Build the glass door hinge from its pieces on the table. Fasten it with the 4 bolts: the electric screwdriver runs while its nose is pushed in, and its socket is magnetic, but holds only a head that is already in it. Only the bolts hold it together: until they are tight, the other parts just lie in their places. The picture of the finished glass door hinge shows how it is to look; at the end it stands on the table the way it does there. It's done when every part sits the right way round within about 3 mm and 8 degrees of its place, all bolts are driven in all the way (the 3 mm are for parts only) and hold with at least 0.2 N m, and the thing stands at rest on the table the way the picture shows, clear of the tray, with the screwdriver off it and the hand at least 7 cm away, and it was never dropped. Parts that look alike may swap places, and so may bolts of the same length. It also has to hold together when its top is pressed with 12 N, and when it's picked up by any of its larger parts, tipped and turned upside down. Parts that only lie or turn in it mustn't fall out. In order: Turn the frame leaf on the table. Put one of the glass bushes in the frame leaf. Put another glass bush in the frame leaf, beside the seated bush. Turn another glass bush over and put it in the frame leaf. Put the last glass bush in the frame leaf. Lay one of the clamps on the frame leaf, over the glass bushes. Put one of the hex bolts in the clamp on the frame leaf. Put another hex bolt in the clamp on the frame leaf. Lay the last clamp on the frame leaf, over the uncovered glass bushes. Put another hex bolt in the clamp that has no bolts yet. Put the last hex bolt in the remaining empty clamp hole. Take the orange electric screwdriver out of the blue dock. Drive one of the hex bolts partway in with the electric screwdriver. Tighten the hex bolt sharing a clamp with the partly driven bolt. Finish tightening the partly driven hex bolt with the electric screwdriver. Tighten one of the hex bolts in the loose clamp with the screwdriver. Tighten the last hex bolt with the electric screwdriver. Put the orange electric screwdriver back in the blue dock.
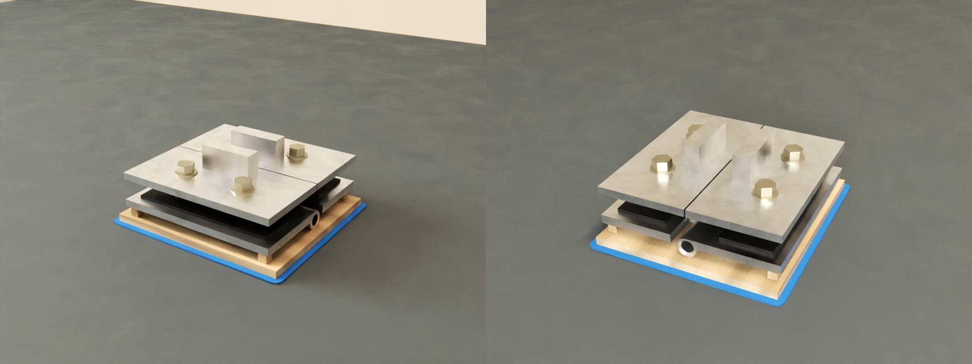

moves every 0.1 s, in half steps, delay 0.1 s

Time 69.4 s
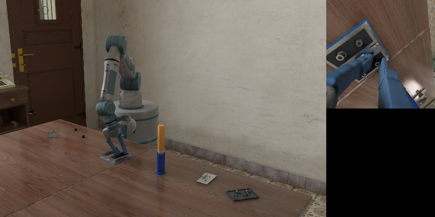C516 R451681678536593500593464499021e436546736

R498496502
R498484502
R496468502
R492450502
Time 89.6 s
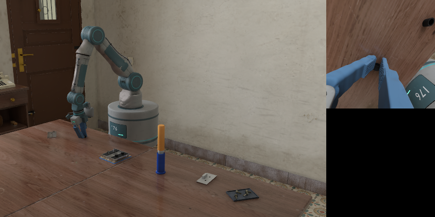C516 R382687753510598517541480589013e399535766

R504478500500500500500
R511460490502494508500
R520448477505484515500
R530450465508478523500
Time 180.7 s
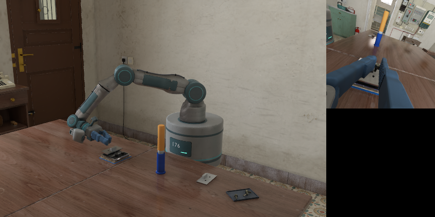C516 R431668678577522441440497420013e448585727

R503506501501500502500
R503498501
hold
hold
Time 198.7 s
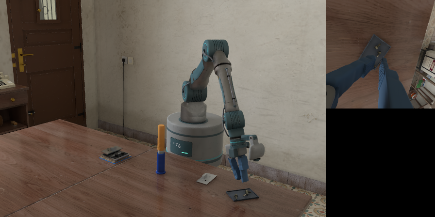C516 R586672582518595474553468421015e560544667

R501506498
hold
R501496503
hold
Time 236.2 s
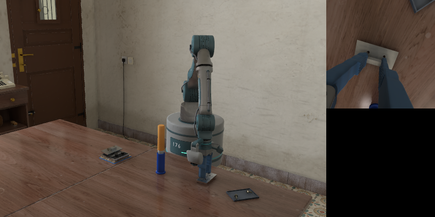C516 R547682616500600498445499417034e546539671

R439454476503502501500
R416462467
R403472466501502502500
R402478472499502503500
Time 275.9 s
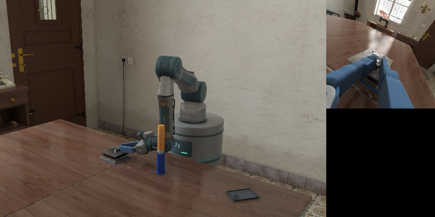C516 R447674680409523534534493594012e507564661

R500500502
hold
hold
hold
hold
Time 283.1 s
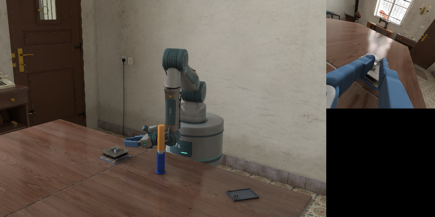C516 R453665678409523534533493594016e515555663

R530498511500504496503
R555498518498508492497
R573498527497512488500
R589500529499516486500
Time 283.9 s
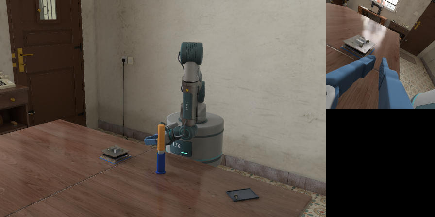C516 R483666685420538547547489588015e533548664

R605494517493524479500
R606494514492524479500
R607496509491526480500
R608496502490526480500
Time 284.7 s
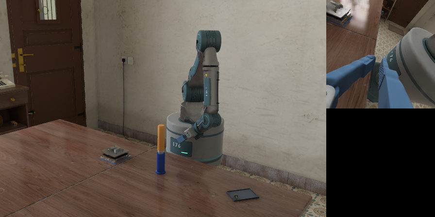C516 R531665686455564562572484568015e555534677

R599502463484528482500
R595500455483528483500
R591494446483528483500
R584494434480530486500
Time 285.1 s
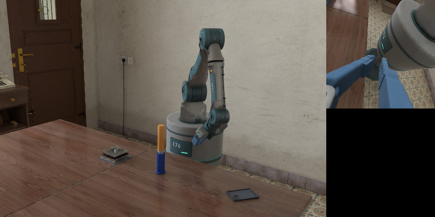C516 R551665676475575561581483555015e558532680

R575496425478530485500
R568498416479528488500
R563494410478528489500
R555492405478528490500
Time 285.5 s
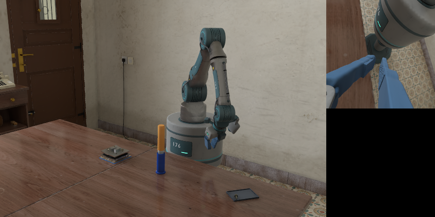C516 R566665659493585552590483540015e559532680

R541490401477528491500
R530492401477528493500
R529494401476526494500
R524498400478526496500
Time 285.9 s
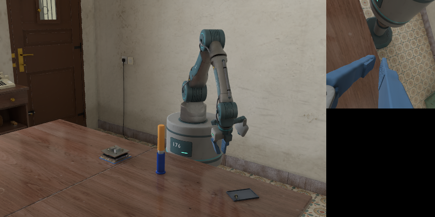C516 R573663640505591540595483527015e558533678

R519502397478526497500
R514502392478526498500
R508502393478524499500
R503502391478524500500
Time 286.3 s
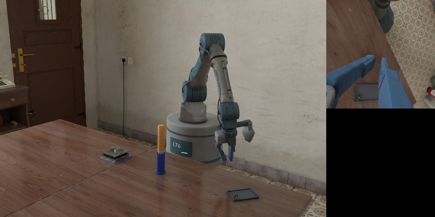C516 R577664615513597523598485509015e557539672

R498504391478524501500
R496506389480522502500
R493510390482522503500
R492518398482520504500
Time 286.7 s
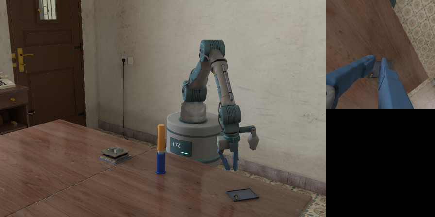C516 R577665595514599510599487497015e557545666

R493526412482518503500
R496530442488512501500
R499532474
R501522494496502500500
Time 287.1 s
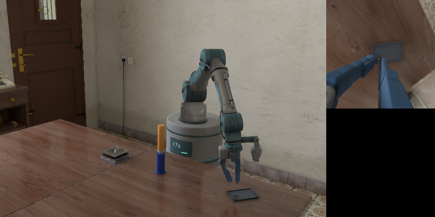C516 R576671579513599500598487487015e557554659

hold
hold
hold
hold
hold
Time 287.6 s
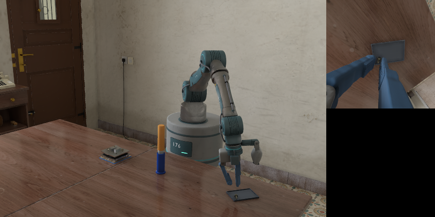C516 R576674579513599499598487487015e557556658

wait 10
R500498502
R502508502
R506522501
R510532499
R510538497
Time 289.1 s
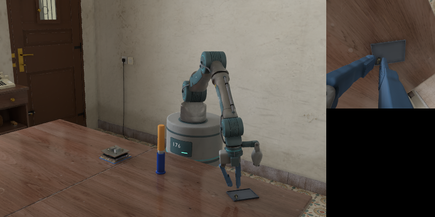C516 R577676578513599499598487487015e558558657

R508532497498502500500
R504524499
R504514501
R502510502
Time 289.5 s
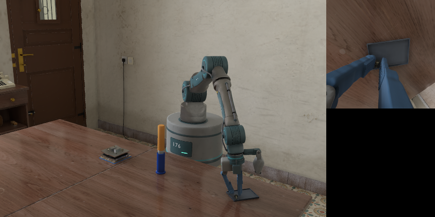C516 R579684577512599499598488486015e559563654

R502508502
R500506502
R501504504
R499502504
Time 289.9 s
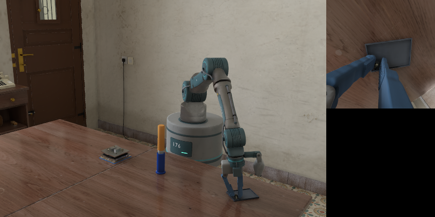C516 R579686577512599498598488486015e559564654

R499500504
R499502504500500500495
hold
hold
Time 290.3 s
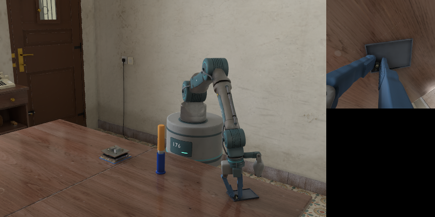C516 R579687577512599498598487486015e559564653

hold
R501502504
R505500507
R514496510
R519496509
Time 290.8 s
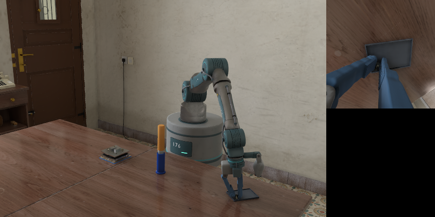C516 R580687578512599498598487486012e560564653

R523496509
R519496507
R517496508500500500505
R509496505
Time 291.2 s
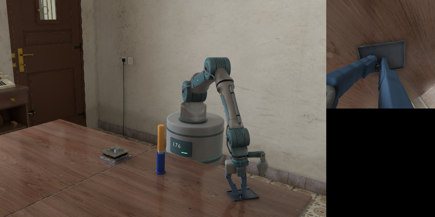C516 R584687579512599498598488486012e562563654

hold
R500496502
hold
R503496504499498494500
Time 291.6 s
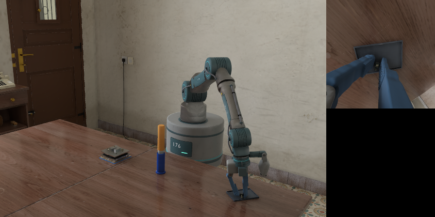C516 R585686580512599499598488486017e563563654

R505496503498498488500
R502498502495500480500
R502498504495502474500
R501496504497500478500
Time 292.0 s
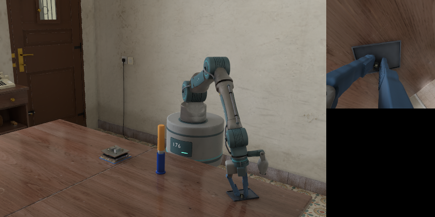C516 R586687580520598497597480487017e560563654

R498494502498500484500
hold
R500496502499500496500
hold
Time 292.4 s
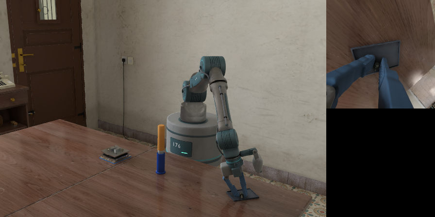C516 R586686580532595495594468487017e556562654

hold
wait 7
R499496504500500500497
R499498504500496500500
R499498504500494500500
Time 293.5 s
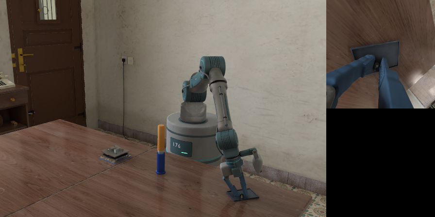C516 R586686580532595496594468487017e556562654

R499500504498494500500
R499502506498496500500
hold
hold
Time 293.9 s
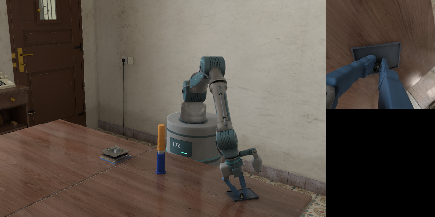C516 R586687580532595496594468491014e556562654

R498502504500500500495
hold
R498502504500500500494
R500502504502500500504
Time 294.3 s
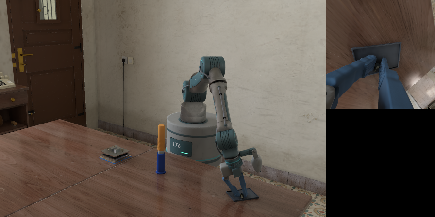C516 R586687580532595496594467492013e556562654

hold
hold
hold
hold
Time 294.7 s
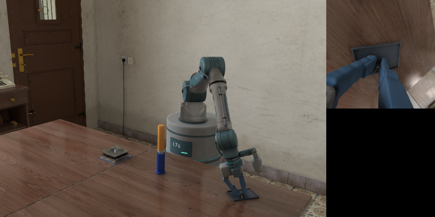C516 R586687580533594497594467491012e556563654

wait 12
R498500504
R498496504
R498488502
R500468500
R494452499
R468446501498496502500
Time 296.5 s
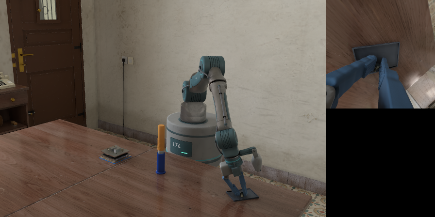C516 R586684580533595497594467491012e556561655

R436450506500494502500
R413458511500494500500
R401468513500494500500
R395472518500492500500
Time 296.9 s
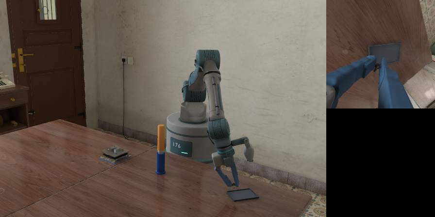C516 R571674581532595497595468495012e546553659

R395472523500492502500
R395476531502492502500
R399482536502490502500
R400484538500490502500
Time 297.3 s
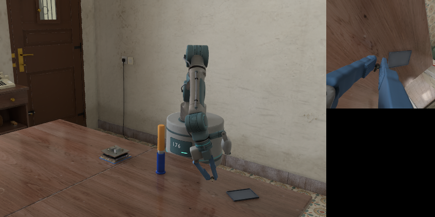C516 R549669586532595500595468501012e535549662

R403486540500492502500
R404486543502492502500
R404488541504490502500
R403488544510490503500
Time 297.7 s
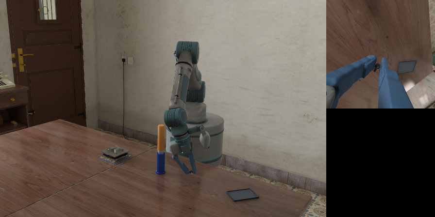C516 R530667593531595501595469506012e527547666

R404488548520490504500
R402488554527490507500
R404488561533490508500
R406488564537492509500
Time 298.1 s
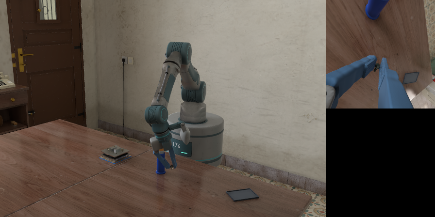C516 R510665603529595515595470510012e518549667

R411490565539492508500
R416490567539490509500
R420490569539490511500
R425488569538492512500
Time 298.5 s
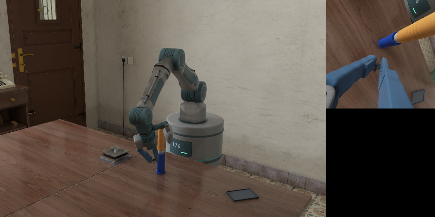C516 R490663616522588541596472508012e510556665

R430486569538494512500
R434488567539492511500
R435492567539492511500
R436494569538492513500
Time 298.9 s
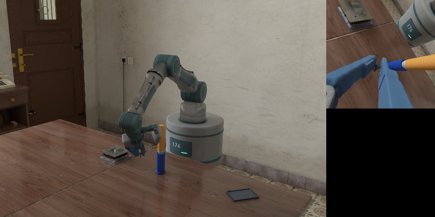C516 R475661631513576564597478506012e504563663

R436492572538492514500
R436492576538492514500
R434492582538494514500
R437494586537494515500
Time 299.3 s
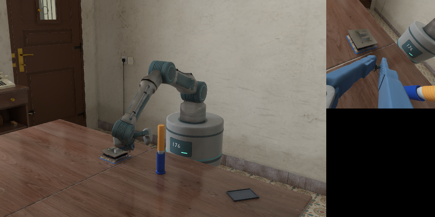C516 R461660646504557582599485506012e498571662

R442498588537492515500
R445506587535492516500
R449516579529494514500
R463528556520494509500
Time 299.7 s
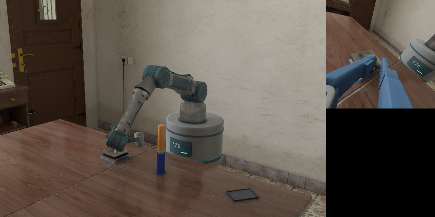C516 R446660666495531595600495507012e489578664

R478538532513496505500
R493538513
R499534504
R502518500
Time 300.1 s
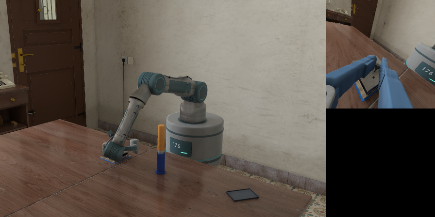C516 R442667672493522597600497508012e487585664

hold
R503498503
hold
hold
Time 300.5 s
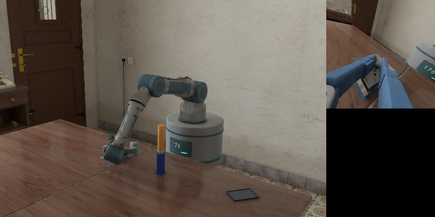C516 R442670672492523597600497509012e487586663

hold
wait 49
R502502500500500498500
R504508501501500496500
R503510503501500494500
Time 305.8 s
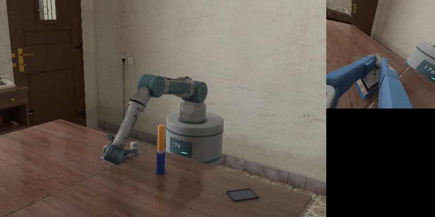C516 R442670672493523597600496508012e487587663

R503510503502500494500
R503506503501500496500
hold
hold
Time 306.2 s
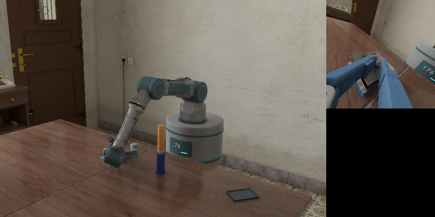C516 R443672672493522597599493508012e486589663

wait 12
R502500501
hold
R501500503
R501500503
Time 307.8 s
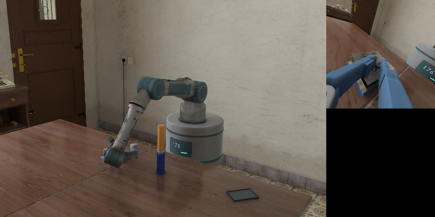C516 R443673672493522597599493508012e486589663

hold
R502500501
hold
R502500501
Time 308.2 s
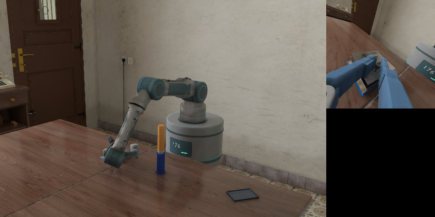C516 R443673672493522597599493508012e486590663

hold
R502500501
hold
R502500501
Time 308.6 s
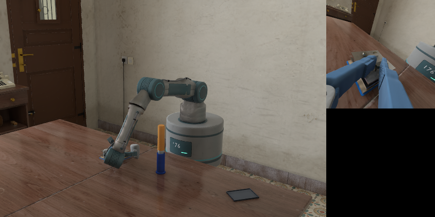C516 R443674672493522597599493508012e486590662

hold
R502500501
hold
R502500501
